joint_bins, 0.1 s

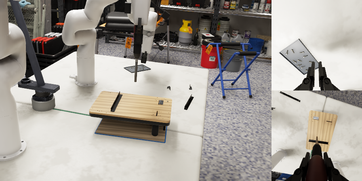R joints 8 5 37 89 -3 87 30, 422 6 369, -1 0 -100, 26 -97 0, 34. L joints 41 35 -90 138 41 55 -62, 315 615 89, -9 -4 -100, 28 -96 1, 9. Camera 670 -1010 610, -22 89 -40, 96 26 5

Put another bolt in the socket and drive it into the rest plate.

128 128 128 128 128 128 128 0 108 128 138 122 131 126 129 26
